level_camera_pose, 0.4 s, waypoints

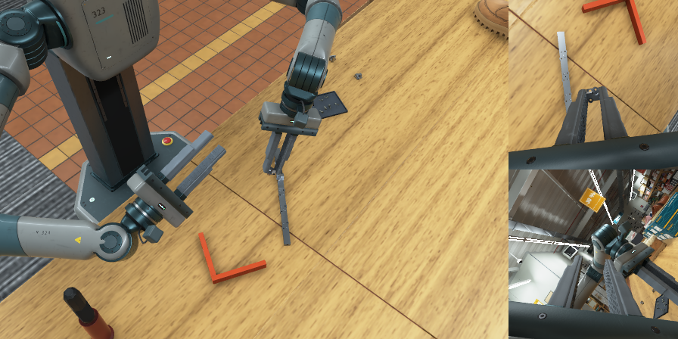R -78 686 590, 68 -33 65, 50 86 -9, 34. L 48 878 686, -25 94 -22, -96 -27 -10, 19. Base. Camera 1020, 0 79 61, 100 0 0
R480671397568467565550586491034 L512720421475594478404473490019 B500500500

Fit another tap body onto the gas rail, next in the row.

L519742426499600499400499494000
